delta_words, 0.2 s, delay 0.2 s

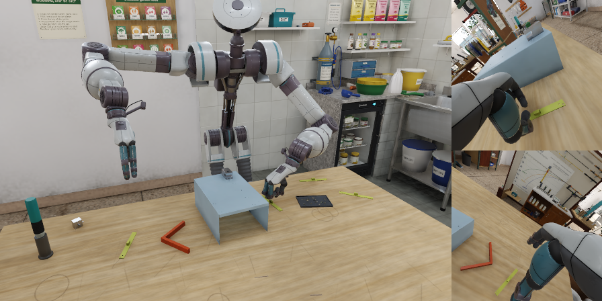R -345 443 988, 0 100 0, 33 0 -94, 119, tips 21 -13 152, 30 130 154, 6 130 154. L 212 716 1212, -4 100 -3, 82 5 57, 1, tips 24 -42 133, 27 -74 136, 8 -54 93. Base. Camera 752, 0 37 93, 100 1 0

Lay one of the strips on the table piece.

R right 0 tipaway 0i500500500m500500500 L left 6 down 21 away 10 tipaway 0 open 1t500500500i499500500m500500500
